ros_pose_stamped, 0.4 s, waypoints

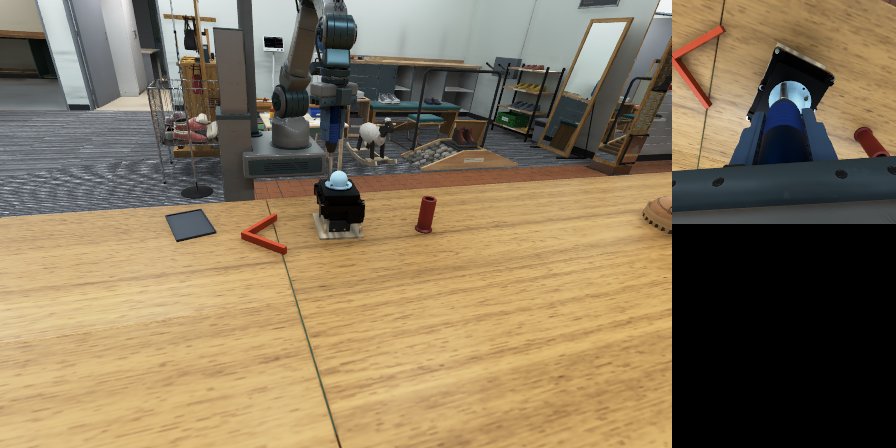R 71 -503 246, 0 0 -100, 91 41 0, 33. Base. Camera -184 -1333 458, 28 84 -47, 95 -29 6
pose: {position: {x: 0.0713, y: -0.5032, z: 0.2459}, orientation: {x: -0.545, y: -0.838, z: 0.001, w: 0.002}}
gripper: {position: 0.0332}
base: {forward: 0.0000, left: 0.0000, turn_left: 0.000}

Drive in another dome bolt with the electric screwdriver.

pose: {position: {x: 0.0791, y: -0.5035, z: 0.2697}, orientation: {x: -0.545, y: -0.838, z: 0.001, w: 0.002}}
gripper: {position: 0.0000}
base: {forward: 0.0001, left: -0.0001, turn_left: 0.000}
